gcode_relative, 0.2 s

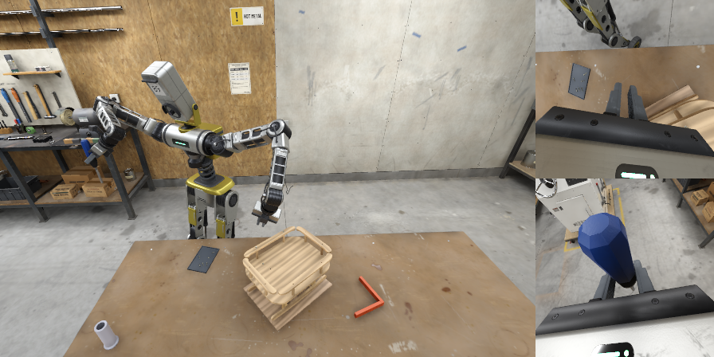R 402 -305 438, 43 -67 -60, -84 -54 0, 32. L 172 501 207, -15 -43 -89, -34 87 -36, 13. Base. Camera 880 1003 944, -72 -47 -51, -52 85 -4

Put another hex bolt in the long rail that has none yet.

T1 G91 G1 X0.0 Y0.0 Z0.0 A0.0 B0.0 C0.0 S21.9
T2 G91 G1 X4.4 Y-45.9 Z-10.5 A-8.9 B-3.3 C7.6 S13.0
